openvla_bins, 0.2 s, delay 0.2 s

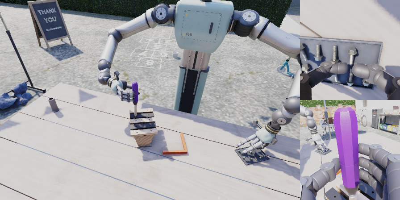R -82 -29 915, 78 41 -47, -62 46 -63, 21, tips 0 -21 145, 23 18 146, 0 18 146, -23 18 146. L 577 267 961, -17 79 58, 96 1 27, 5, tips 0 12 129, 23 -102 129, 0 -10 131, -23 -102 129. Base. Camera 807, 3 -79 -61

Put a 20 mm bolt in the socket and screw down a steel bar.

128 128 129 128 128 128 13 128 128 128 128 128 128 128 128 128 128 128 128 128 128 128 128 128 128 10 128 128 128 128 128 128 128 128 128 128 128 128 128 128 128
